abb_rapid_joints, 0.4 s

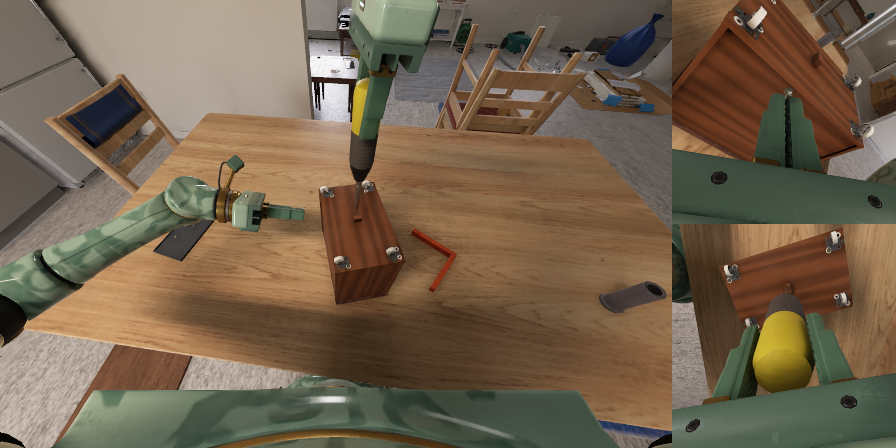R joints 126 20 -88 93 -101 116 -61, 438 -37 407, -1 9 -100, 99 13 0, 37. L joints 47 51 -55 107 -68 50 -50, 455 81 188, 7 -96 -27, -81 -21 55, 2. Torso joints 297. Base. Head 0 54. Camera 156 0 562, 59 0 -81, 0 -100 0
T_ROB_R: MoveAbsJ [125.9,20.5,-87.9,93.4,-100.8,116.5,-60.7], vmax, fine, tool0;
T_ROB_R: g_MoveTo 37.0;
T_ROB_L: MoveAbsJ [47.2,51.1,-54.8,106.9,-67.9,49.8,-50.3], vmax, fine, tool0;
T_ROB_L: g_MoveTo 2.0;
Set_torso [296.7];
Set_base [0.0,0.0,0.0];
Set_head [0.0,53.9];

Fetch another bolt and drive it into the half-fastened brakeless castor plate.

T_ROB_R: MoveAbsJ [126.1,20.5,-87.9,93.4,-100.8,116.6,-60.8], vmax, fine, tool0;
T_ROB_R: g_MoveTo 0.0;
T_ROB_L: MoveAbsJ [40.6,43.2,-49.3,108.3,-67.1,46.3,-75.5], vmax, fine, tool0;
T_ROB_L: g_MoveTo 3.9;
Set_base [-0.2,0.0,0.0];
Set_head [0.0,53.8];
